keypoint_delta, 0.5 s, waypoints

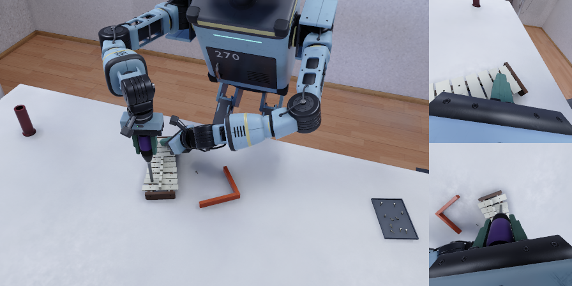R -199 792 859, 0 100 -1, -100 0 7, 38. L -175 920 1037, -71 53 47, 55 1 83, 0. Base. Camera 965, 0 67 75, 100 0 0

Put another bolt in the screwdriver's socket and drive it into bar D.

R499508499462500505534499500 L500507500502504500502504500
